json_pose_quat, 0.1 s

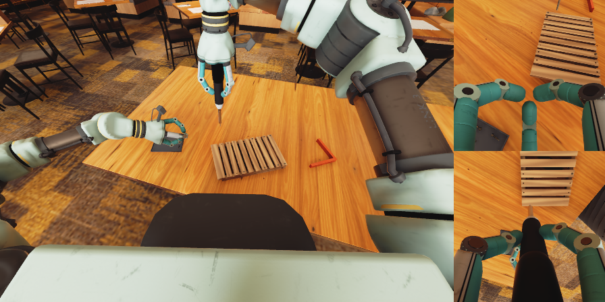R 527 42 331, -1 2 -100, -96 28 2, 22, tips 0 -17 146, 23 9 146, -13 9 146. L 504 177 145, 36 -76 -54, -64 -63 45, 12, tips 0 14 133, 12 -7 133, -12 -7 132. Base. Camera 100 4 599, 58 1 -81, 2 -100 0
{"right": {"position": [0.527, 0.042, 0.331], "rotation": [0.001, -0.601, 0.799, 0.013], "gripper": 0.022, "thumb": [0.000, -0.017, 0.146], "index": [0.023, 0.009, 0.146], "middle": [-0.013, 0.009, 0.146]}, "left": {"position": [0.504, 0.177, 0.145], "rotation": [0.356, 0.844, -0.245, 0.317], "gripper": 0.012, "thumb": [0.000, 0.014, 0.133], "index": [0.012, -0.007, 0.133], "middle": [-0.012, -0.007, 0.132]}, "base": [0.000, 0.000, 0.000]}

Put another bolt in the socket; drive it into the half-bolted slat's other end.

{"right": {"position": [0.553, 0.001, 0.304], "rotation": [0.001, -0.534, 0.845, 0.012], "gripper": 0.007, "thumb": [0.002, -0.001, 0.138], "index": [-0.007, -0.004, 0.128], "middle": [0.010, -0.002, 0.131]}, "left": {"position": [0.531, 0.208, 0.122], "rotation": [0.241, 0.922, -0.175, 0.246], "gripper": 0.011, "thumb": [0.000, 0.013, 0.133]}}
